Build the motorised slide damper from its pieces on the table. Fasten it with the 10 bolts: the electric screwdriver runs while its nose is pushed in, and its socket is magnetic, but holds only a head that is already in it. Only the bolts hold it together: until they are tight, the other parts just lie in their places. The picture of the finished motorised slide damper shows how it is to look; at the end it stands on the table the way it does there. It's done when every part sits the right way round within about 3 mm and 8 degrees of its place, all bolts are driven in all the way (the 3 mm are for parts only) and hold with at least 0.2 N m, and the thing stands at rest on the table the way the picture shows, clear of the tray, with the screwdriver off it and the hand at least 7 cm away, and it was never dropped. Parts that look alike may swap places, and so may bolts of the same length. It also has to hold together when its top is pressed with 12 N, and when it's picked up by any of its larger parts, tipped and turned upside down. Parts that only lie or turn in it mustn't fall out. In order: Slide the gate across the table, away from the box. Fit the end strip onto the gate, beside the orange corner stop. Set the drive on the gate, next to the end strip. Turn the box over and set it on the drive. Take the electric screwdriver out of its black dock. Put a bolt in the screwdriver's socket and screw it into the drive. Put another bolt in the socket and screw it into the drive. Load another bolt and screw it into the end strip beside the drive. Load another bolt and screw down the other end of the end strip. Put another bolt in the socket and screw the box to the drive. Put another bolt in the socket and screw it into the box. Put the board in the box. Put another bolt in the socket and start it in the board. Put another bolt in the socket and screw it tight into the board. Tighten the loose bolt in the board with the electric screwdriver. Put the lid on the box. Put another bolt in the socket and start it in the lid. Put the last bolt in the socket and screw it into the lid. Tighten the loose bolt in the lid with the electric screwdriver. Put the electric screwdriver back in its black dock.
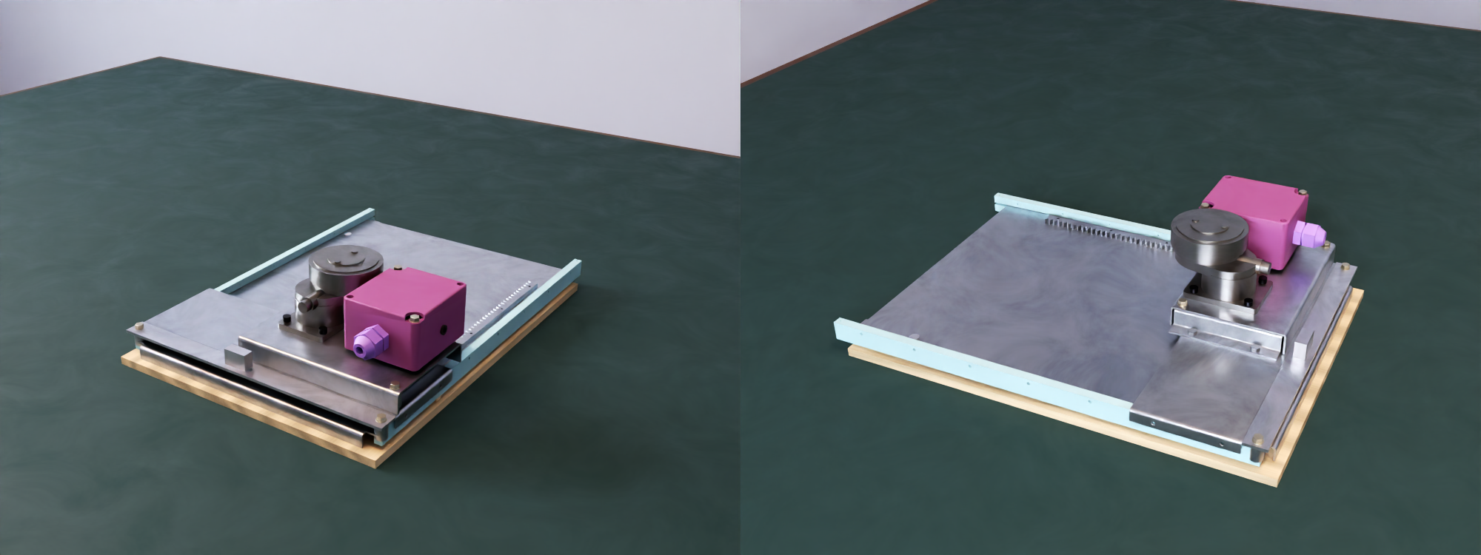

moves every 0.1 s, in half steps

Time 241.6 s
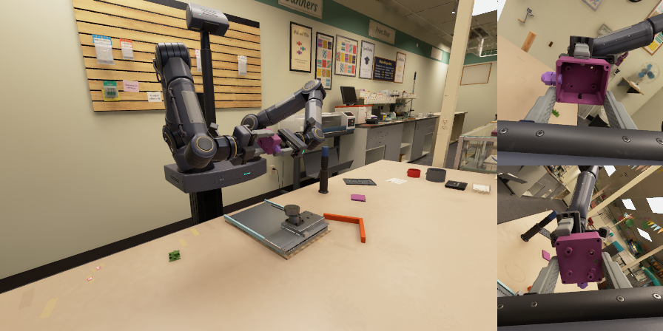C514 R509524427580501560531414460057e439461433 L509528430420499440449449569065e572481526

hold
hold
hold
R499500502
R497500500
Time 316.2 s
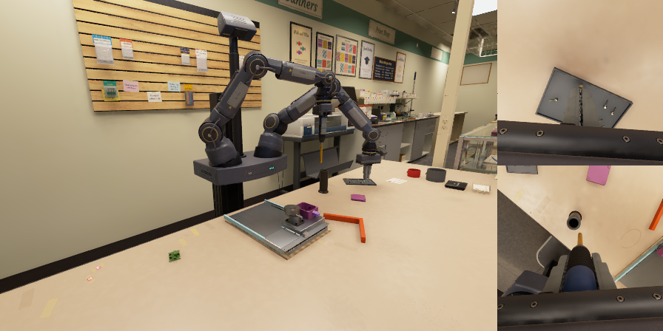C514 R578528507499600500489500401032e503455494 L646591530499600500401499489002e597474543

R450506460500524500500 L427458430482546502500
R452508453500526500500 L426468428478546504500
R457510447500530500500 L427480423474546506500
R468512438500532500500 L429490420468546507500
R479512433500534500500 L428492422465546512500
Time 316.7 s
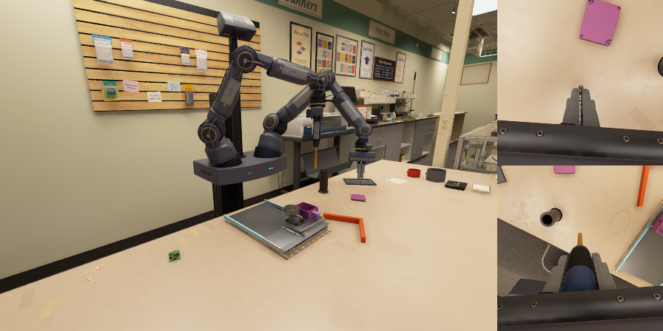C514 R568532493500600500464500407032e493450489 L628585510491597479405498531002e593466549

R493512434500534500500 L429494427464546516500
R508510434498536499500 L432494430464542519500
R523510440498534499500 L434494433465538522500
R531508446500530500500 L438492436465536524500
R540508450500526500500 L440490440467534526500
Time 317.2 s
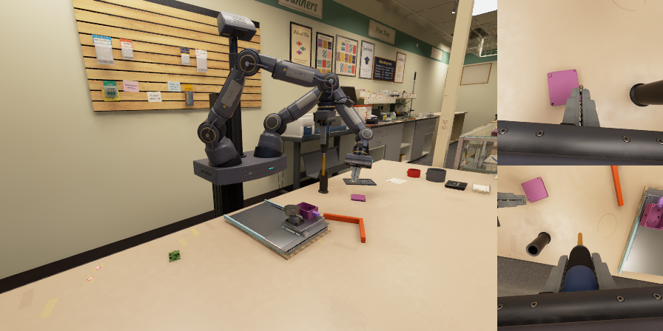C514 R573535477499600500438500422032e497454485 L611584492462583459423497564002e601473556

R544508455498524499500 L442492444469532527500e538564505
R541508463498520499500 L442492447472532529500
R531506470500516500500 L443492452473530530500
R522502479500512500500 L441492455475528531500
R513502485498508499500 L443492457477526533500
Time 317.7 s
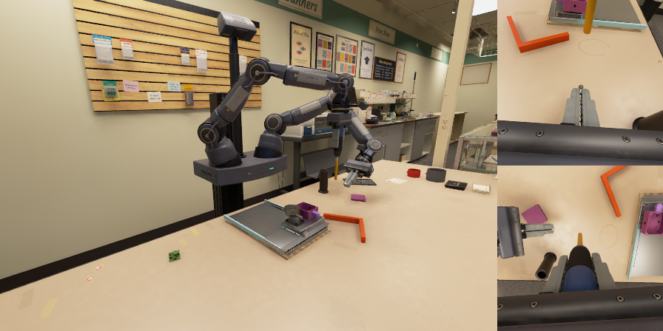C514 R582537469499600500427499432032e506462483 L596582479431557456445497583002e610490554

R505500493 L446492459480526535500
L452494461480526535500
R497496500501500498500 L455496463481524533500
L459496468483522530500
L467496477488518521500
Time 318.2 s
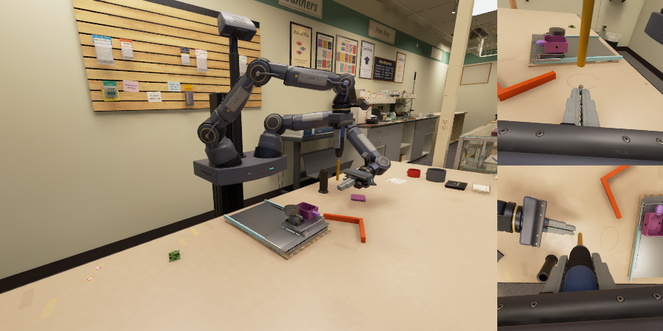C514 R583538468500600500426500433032e507463483 L585581469410527467465498594002e612512544

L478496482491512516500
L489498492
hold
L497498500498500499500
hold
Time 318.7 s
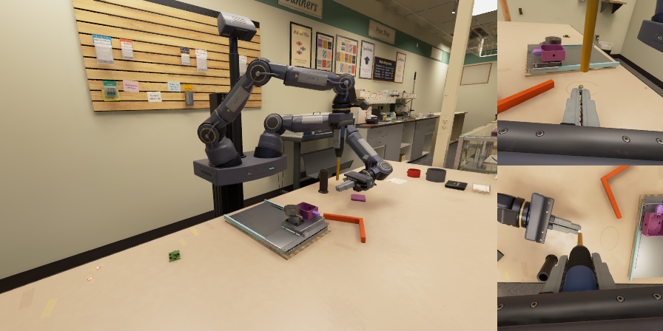C514 R583537468500600500426500433032e507463483 L583581468407521469468500595002e611518540

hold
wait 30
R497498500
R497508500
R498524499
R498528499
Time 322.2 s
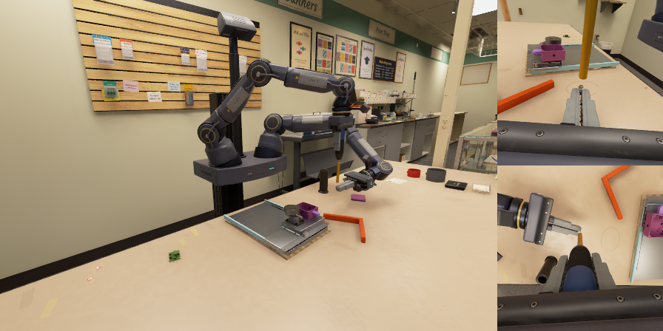C514 R583541468500600500426500433032e507464483 L583581468407521469469500595002e611518540

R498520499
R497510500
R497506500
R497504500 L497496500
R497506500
